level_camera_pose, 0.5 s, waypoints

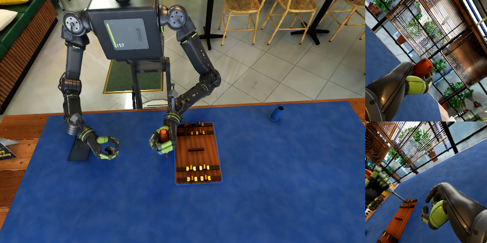R -280 700 312, 96 28 8, 8 0 -100, 2, tips 18 35 106, 19 59 108, 6 44 74, -10 40 66, -21 39 60. L -126 549 241, -79 -7 -61, -61 10 79, 0, tips 35 -64 102, 19 -38 68, 5 -36 68, -9 -32 64, -22 -30 62. Base. Camera 824, -2 85 53, 100 2 0
R430675328596528508508500400002t500500500i500500500m500500500r500500500l500500500 L468637310421493439439510579000t500500500i500500500m500500500r500500500l500500500 B500500500

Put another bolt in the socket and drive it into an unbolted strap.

R428675328590542512512501401000l500500499 L487652305425495434434512574000t500498499i502491490m500490491r499488488l500489484
